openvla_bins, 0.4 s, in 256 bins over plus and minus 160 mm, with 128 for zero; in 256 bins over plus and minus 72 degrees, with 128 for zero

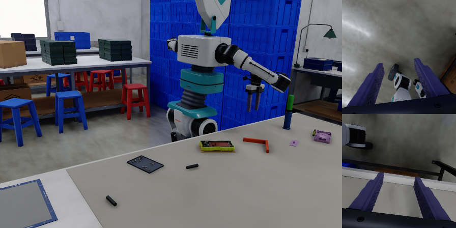R 542 -32 1959, -3 95 30, 83 -14 54, 64. L 301 -337 2360, -2 95 30, 93 13 -34, 64. Base. Camera 1401, 3 -95 -31

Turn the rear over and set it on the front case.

128 128 128 128 128 128 127 128 128 128 128 128 128 128 158 128 128
